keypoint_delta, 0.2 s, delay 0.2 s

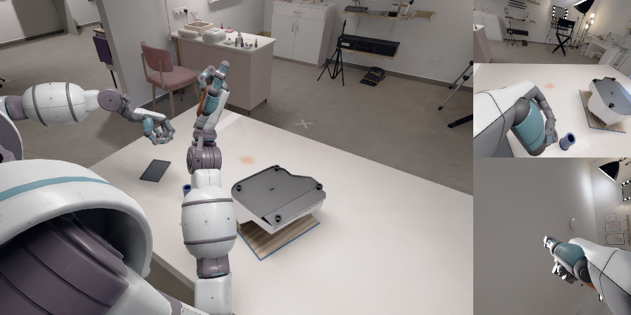R -117 256 690, -53 -78 32, 82 -39 41, 0, tips 84 117 98, 32 52 88, 7 55 85. L -286 628 866, 39 76 -51, -63 -19 -75, 0, tips 24 -49 133, 28 -65 135, 9 -54 84. Base. Camera 884, -1 63 78, 100 1 0

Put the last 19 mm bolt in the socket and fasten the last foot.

R468482483518485497519488496t499501500i500501495m501502496 L530465478496474469501475464t500498499i500503499m500500500 B500500500
